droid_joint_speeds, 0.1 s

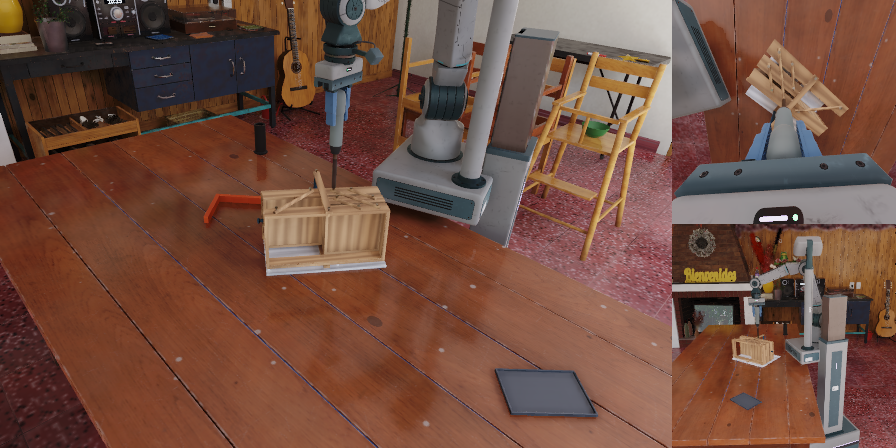R joints -114 14 -47 103 11 68 72, 187 422 336, 1 0 -100, 15 99 0, 35. Torso joints 505. Base. Camera -252 1337 679, 36 -77 -52, -89 -45 4

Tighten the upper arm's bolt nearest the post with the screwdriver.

[0.03, 0.00, 0.02, -0.20, -0.02, 0.20, 0.03, 1.00, 0.000, 0.000, 0.000, 0.00]
